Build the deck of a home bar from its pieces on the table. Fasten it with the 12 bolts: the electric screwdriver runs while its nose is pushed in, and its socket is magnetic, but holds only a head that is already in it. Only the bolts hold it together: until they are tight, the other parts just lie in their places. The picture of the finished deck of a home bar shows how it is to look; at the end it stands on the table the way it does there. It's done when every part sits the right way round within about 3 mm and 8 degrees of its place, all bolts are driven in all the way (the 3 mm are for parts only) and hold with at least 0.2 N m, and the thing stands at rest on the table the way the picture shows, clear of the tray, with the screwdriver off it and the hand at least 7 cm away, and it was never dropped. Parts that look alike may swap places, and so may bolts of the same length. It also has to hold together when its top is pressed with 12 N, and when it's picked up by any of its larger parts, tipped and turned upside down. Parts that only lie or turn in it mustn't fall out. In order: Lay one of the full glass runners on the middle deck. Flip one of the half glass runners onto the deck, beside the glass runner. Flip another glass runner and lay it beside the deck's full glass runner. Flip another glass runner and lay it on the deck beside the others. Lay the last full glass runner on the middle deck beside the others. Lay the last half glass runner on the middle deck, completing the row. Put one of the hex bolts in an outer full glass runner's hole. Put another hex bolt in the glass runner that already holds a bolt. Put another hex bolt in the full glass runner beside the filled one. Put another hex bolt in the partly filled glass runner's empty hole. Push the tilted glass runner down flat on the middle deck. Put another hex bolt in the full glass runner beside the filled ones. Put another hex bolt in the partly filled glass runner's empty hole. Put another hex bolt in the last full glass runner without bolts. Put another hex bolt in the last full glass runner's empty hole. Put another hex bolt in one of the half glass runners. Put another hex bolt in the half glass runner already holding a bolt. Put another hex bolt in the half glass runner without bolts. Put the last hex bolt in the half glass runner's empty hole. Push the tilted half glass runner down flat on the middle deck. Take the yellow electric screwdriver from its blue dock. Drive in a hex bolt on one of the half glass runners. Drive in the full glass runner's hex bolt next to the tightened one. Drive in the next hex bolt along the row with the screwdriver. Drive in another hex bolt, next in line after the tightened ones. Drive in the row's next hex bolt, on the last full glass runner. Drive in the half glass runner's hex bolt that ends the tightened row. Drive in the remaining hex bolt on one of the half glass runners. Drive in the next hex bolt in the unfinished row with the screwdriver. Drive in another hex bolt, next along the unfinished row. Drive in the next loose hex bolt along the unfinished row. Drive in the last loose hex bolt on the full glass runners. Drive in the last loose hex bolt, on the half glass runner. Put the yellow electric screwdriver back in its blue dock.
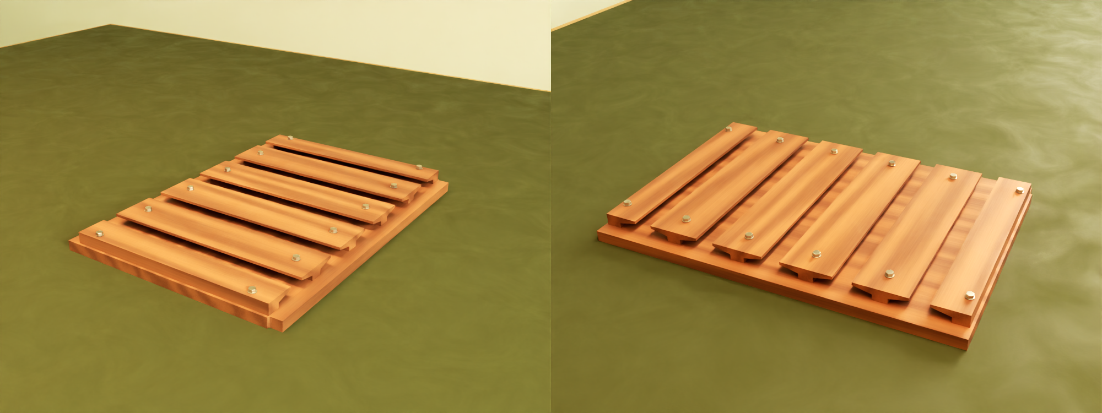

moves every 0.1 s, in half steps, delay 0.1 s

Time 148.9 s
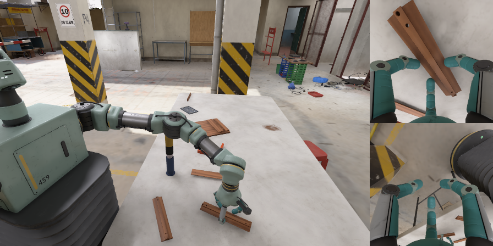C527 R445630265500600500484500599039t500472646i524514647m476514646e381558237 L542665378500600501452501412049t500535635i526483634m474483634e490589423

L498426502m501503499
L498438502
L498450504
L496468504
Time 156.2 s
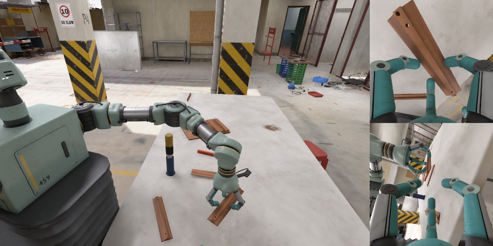C527 R513649331550508586486599499045t500469646i527516647m473516646e415633266 L539650377504600498577495437049t500535635i526483634m474483634e490581432

R551504582 L496496500498478498500
R541500576500500492500 L496498500500484500500
R532498561 L498496500500488500500
R522496547
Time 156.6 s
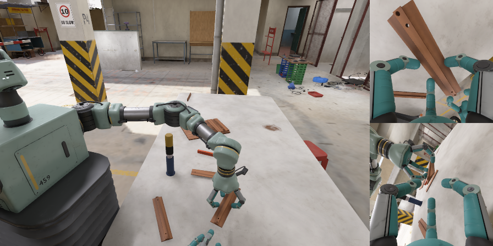C527 R522650343549500587499600501045t500469646i527516647m473516646e424638280 L539649377505600498585495448049t500535635i526483634m474483634e490581432

R515496531
hold
hold
hold
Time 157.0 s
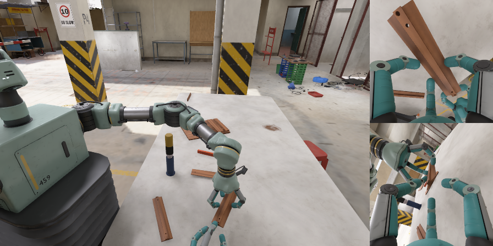C527 R525650350549500587500600500045t500469646i527516647m473516646e427637285 L539649377504600498587495450049t500535635i526483634m474483634e490581432

L496498500
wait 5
R498498502
R500498504502500502500
R504500512502500504500
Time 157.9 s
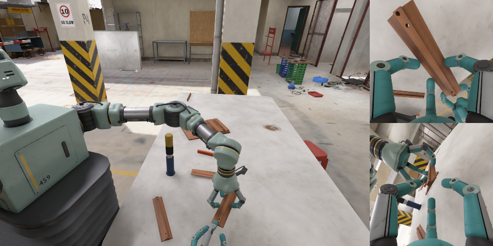C527 R526650350550500587500600500045t500469646i527516647m473516646e428637285 L539650377504600498587495450049t500535635i526483634m474483634e490581432

R509500520504500506500
R513500531504500508500
R517498539
R517498539
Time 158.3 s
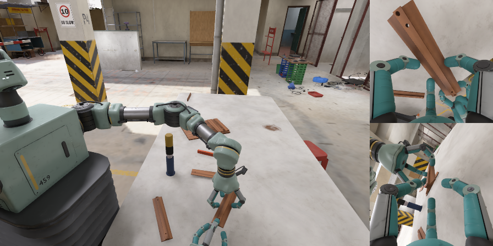C527 R527651353550500587496600502045t500469646i527516647m473516646e429637288 L539650377504600498587495450049t500535635i526483634m474483634e490581432

R517498535
R513498527
R509496520
hold
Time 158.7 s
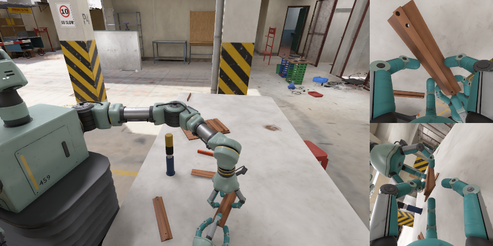C527 R530651358550500587495600503045t500469646i527516647m473516646e432636293 L539650377504600498587495450049t500535635i526483634m474483634e490581432

hold
R498496504
R498496502
hold
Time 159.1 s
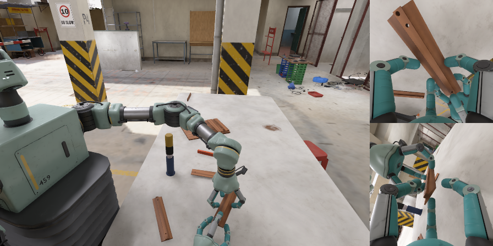C527 R531651359550500587495600502045t500469646i527516647m473516646e433636294 L539650377504600498587495450049t500535635i526483634m474483634e490581432

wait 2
Rt500503500i497498500m503498500
R496494500t500502500i496498499m503498499
R498492500t500507498i490494497m510494497
R498490500t500513495i483490492m516490493
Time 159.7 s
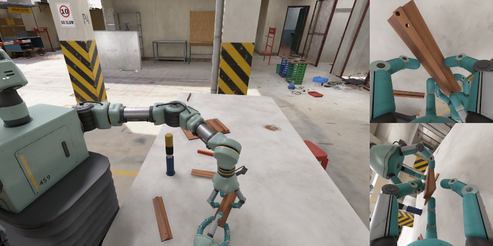C527 R531651359550500587495600502040t500472646i524514646m476514646e434636294 L539650377504600498587495450049t500535635i526483634m474483634e490581432

R498490502t500519492i478487488m522487488
Rt500516494i482489490m518490490
Rt500511496i489493495m512493494
Rt500512496m505493498 L498496500500500498500
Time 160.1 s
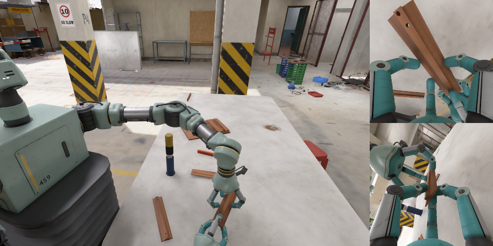C527 R531650359550500587495600502005t500484642i506505638m494506638e434636294 L539650377504600498587495450049t500535635i526483634m474483633e490581432

Rt500513495i492493496m505493498
Rt500514494i491493495m507492497 L496496500i499502499
Rt500516493i490492494m508490495
Rt500516492i489491493
Rt500517491m509489493
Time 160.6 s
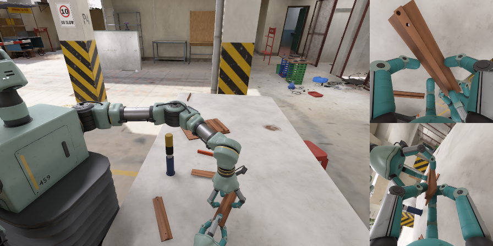C527 R531650359550500587495600502004t500485644i505505641m494506641e434636294 L539650378505600498587494450049t500535635i526483634m475483633e490581432

hold
Ri489491492
Rm508488493
Lm500503500
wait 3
Rm507487493
Rt501517491
hold
Rt501517490
Rt501517490 Lt500498499i499501500m500501500
Rt501517490m506487493 Lt500501500i500500501m499500500
Rt501517491m512491492 Lt500501501i502499502m498499500
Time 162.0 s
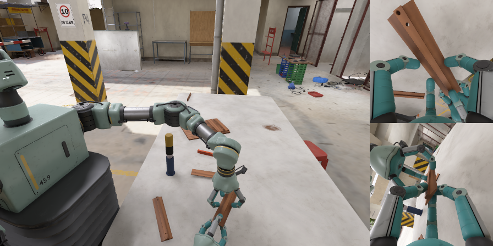C527 R531650359550500587495600502004t500485644i505505641m494506641e434636294 L539649378505600498587495450049t500535636i526483634m475483633e490581432

Rt501517491i491491493m512492491 Lt500505505i505497506m494496505
Rt501517491 Lt500502503i504498504m494497505
Rt501516491 Lt500500501i503499502m495499504
Rt501516491 Lt500498499i502500500
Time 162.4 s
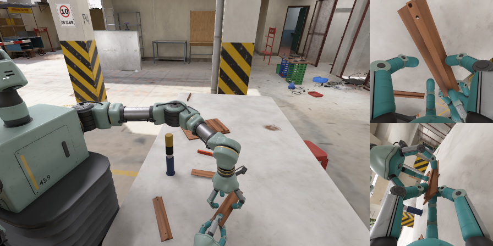C527 R531650360550500587495600502003t500485644i502506640m495506641e434636294 L539649377505600498587494450057t500538639i530481638m470481637e490581432

Rt501516491 Li501501499m500501499
Rt501516491m511491492 Lt500503505i505498505m496499505
Rt501516491 Lt500504505i504498505
Rt501516491
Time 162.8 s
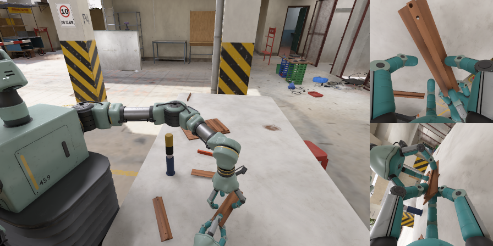C527 R531650359550500587495600502003t500485644i502506640m495506641e434636294 L539649377505600498587494450059t500537639i532481639m468481639e490581432

Rt501516491
Rt501516491m510491492
Rt501517490 Lt500500499i499501499m501500499
Rt501517490 L496494500t500502501i501500501m499499501
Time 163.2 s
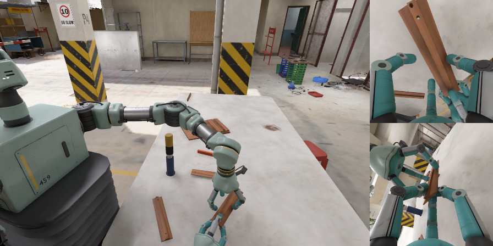C527 R531650359550500587495600502003t500485644i502506640m495506642e434636294 L539649377505600498587494450066t500540643i535479643m464480643e490581432

Rt501517491 L496488500t500501500i501500500m500499500
Rt501517491 L496480500t500504504i504498504m497498504
Rt501517491 L496470500t500502502i501499501m499500501
Rt501517490 L496456500500500502500t500507502i506496502m494497502
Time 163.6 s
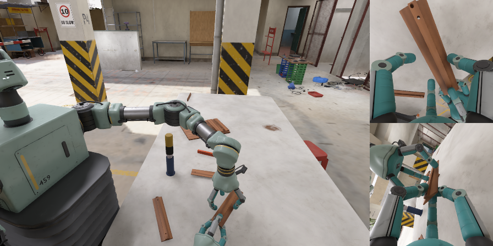C527 R531650359550500587495600502003t500486644i502506640m495506642e434636294 L539648377505600498587494450071t500543645i538478645m462478645e490580433

Rt501517490m510491493 L498438500502500504500t500502501i500499501m499500501
Rt501517490 L498422498t500508501i507496501m493496501
Rt501517490 L498412498504500506500t500504501i503499501m497498501
Rt501517490m509490493 L498414498504500506500t500507500i507496500m493496500
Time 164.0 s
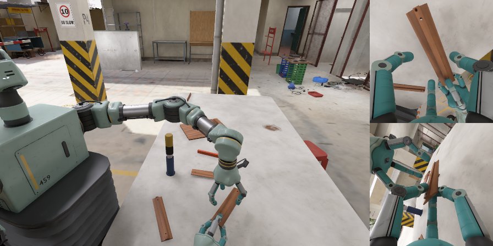C527 R531650359550500587495600502003t500486644i502507641m495506642e434636294 L539639377504600498587496450082t500549647i542476646m458476647e490576432

Rt501517490 L498426498t500508500i507496500m493496500
Rt501517490 L498446500502500504500
Rt501517490 L498468500i504498500
Rt501517490 Lt500501500m498499500
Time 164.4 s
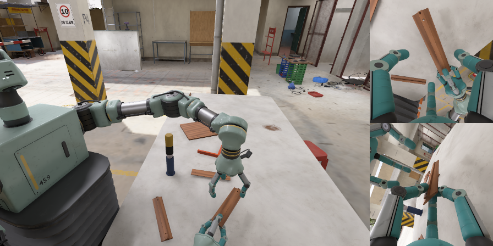C527 R531650359550500587495600502003t500486644i502506641m495506642e434636294 L539629377501600500587499450098t500558647i549472647m451472647e489568429

hold
Rt501517489
Rt501517489
Rt501517489m508490493
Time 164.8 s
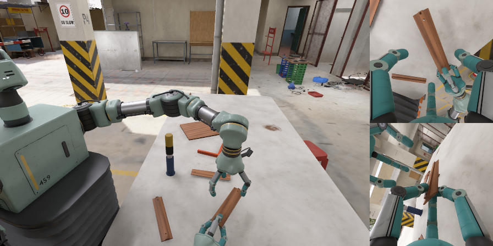C527 R531650359550500587495600502003t500486644i502507641m495506642e434636294 L539628377500600500587500450100t500558647i550471647m450471647e489567428

Rt501517490 Lt500502500i502499500m498499500
Rt501517490 Lt500508501i507496501m493496501
Rt501517490 Lt500514501i514492501m486492501
Rt501517490m508490494 Lt500518500i518490500m483490500
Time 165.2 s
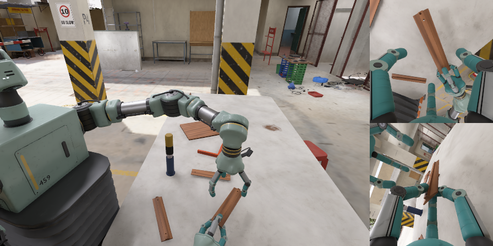C527 R531650359550500587495600502003t500486644i502507641m495506642e434636294 L539628377500600500587500450110t500563647i554469647m446469647e489567428

Rt501517490 Lt500516499i514492499m486492499
Rt501517490 Lt500509499
Rt501516491m511490491 Lt500504499
hold
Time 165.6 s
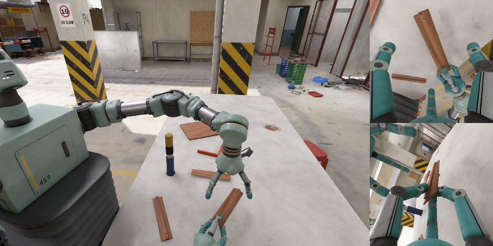C527 R531650359550500587495600502003t500486644i502507641m495506642e434636294 L539628377500600500587500450142t500581647i571459647m429459647e489567428

hold
Rt501517490m509491493
R496494500502500504500t501517490 Lt500490500i492504500m507504500
R496492498506500512500t500516491m511491491 Lt500487500i489506500m511506500
R496488498515500525500 Lt500488500i490505500
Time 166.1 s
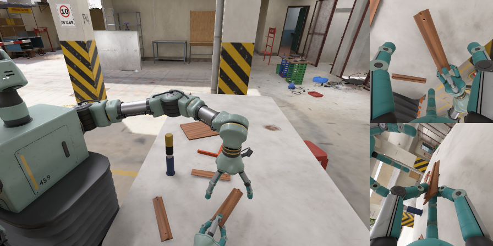C527 R531650359550501587494600503003t500486644i502507641m495506642e434635294 L539628377500600500587500450137t500576647i566462647m433462647e489567428

R494482498526500543500 Lt500492500i491505499m509505499
R492476500538500561500 Lt500494500i490506500m509505500
R492472500547500578500e505476482 Lt500495500i490506500m510506500
R492472498553500590500 Lt500495500i490506500m510506500e502510492
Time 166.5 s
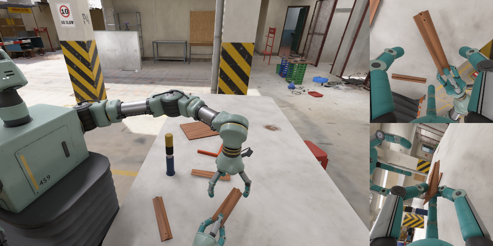C527 R531648359550500587477596513003t500486644i502506641m495506642e434635292 L539628377500600500587500450114t500565647i555468647m444468647e489567428

R492470498556500596500 Lt500494500i490506500m510506500
R492472500558500600500 Lt500492500i490506500m510506500
R494476500560500602500 Lt500492500i496503500m509505500
R494478502560500604500 Lt500491500i496503500m504502500
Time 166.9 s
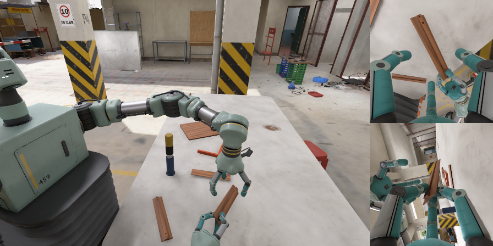C527 R530644359550500587436568537003t500486644i502507641m495506642e434631288 L539628377500600500587500450090t500558647i543475647m456475647e489568429

R496482502560500604500t501517490m509491493 Lt500492500i497502500m503502500
R496484500560500602500t501517490 Lt500492500m502501500
R498488500558500602500t501517490 Lt500497500i493504499m508504499
R498492500558500602500t501517490 Lt500486497i479512494m521512494
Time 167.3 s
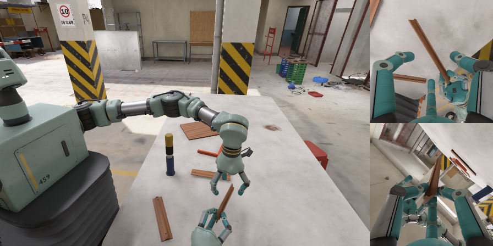C527 R530642359550500587414511550003t500486644i502507641m495506642e435627286 L539628377500600500587500450076t500548647i539478647m461477647e489568429

R498494502560500602500t501517490m508491494 Lt500475493i467518487m532519487
R498500500560500604500t501517490 Lt500500501i506496501m493496501
R498504500560500604500t501517490 Lt500510503
R500508498558500602500t501517490 L496508500
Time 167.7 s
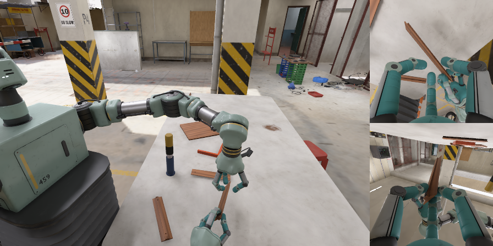C527 R530641359550500587424451544003t500486644i502507641m495506642e436624284 L539628377500600500587500450030t500530643i517490640m483490640e489568429

R500510498558500602500t501517490 L496526500
R500512498556500596500t501517490 L496534500
R500512500551500588500t501517490m508492494
R500510500543500572500
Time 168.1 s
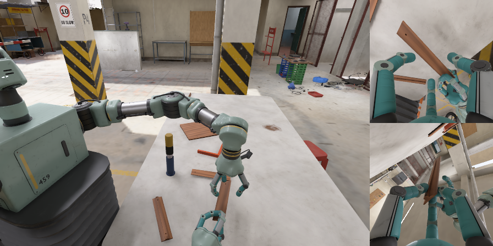C527 R531644359550500587469407518003t500486644i502507641m495506642e438621285 L539632377500600500587500450072t500544647i538478646m462478646e490571429

R498506498532500555500 L496502500
R496504498521500537500
R496500498511500520500
Rt501517489
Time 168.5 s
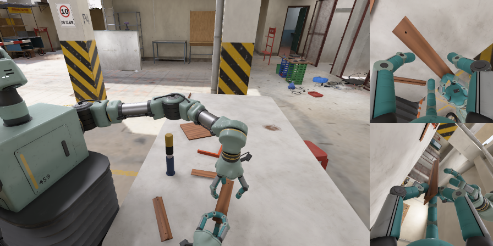C527 R531645359550500587496400503003t500486644i502507641m495506642e439620285 L539633377500600500587500450072t500544647i538478646m462478646e490571429

hold
Rt501518489
Rt501517490
Rt501517490
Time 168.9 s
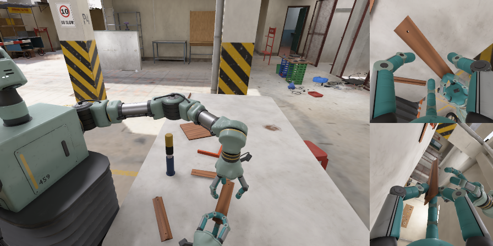C527 R531646359550500587500400501003t500487643i502507641m495507642e439620285 L539633377500600500587500450072t500544647i538478646m462478646e490571429

Rt501517490
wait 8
Rt501517489
Rt501517489
Rt501517489
Rt501517489
Rt501517490
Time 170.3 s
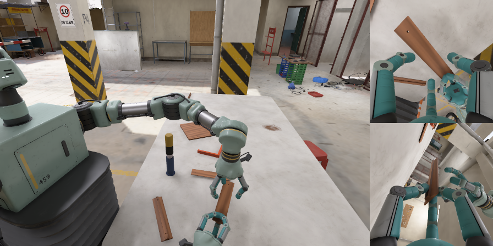C527 R531646359550500587500400501003t500487643i502507641m495507642e439620285 L539633377500600500587500450072t500544647i538478646m462478646e490571429

Rt501517490
Rt501517490
Rm508491493
Ri493490493 L496502500500498502500
L492510502502494502500
L490522502504490504500
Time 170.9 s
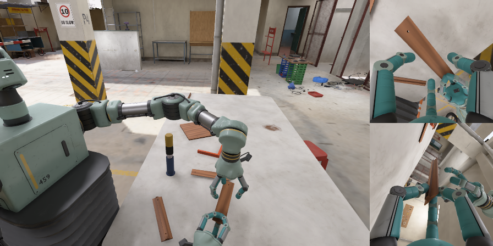C527 R531646359550500587500400501003t500487643i502507641m495507642e439620285 L539633377500600500587500450072t500544647i538478646m462478646e490571429

L486532503506484504500
L484538503506482506500
L484540503506482504500
Rt501517489 L486536501504486504500
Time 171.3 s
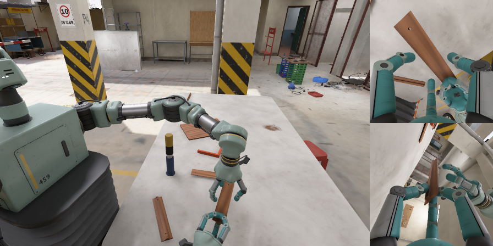C527 R531646359550500587500400501003t500487643i502507641m495507642e439620285 L538637378498600502590503456072t500544647i538478646m462478646e490573428

Rt501517489 L490528502
L494518502
L496510502
Rm509490493
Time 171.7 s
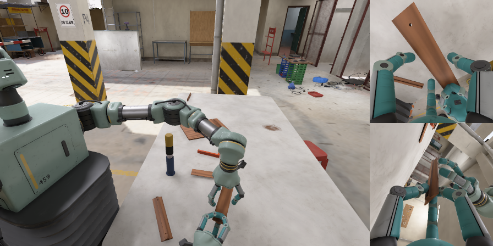C527 R531646359550500587500400501003t500487643i502507641m495507642e439620285 L536643378496600503592505462072t500544647i538478646m462478646e490576427

hold
L496500500
hold
hold
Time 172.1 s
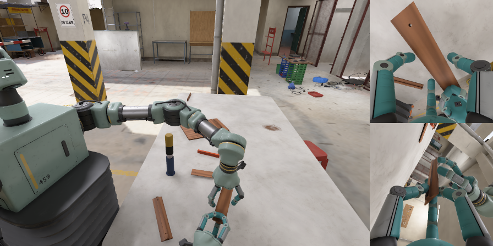C527 R531646359550500587500400501003t500487643i502507641m495507642e439620285 L536644378496600503592505462072t500544647i538478646m462478646e490577428

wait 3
L498498502498500500500
L498498502496498502500
L498498502494498502500
hold
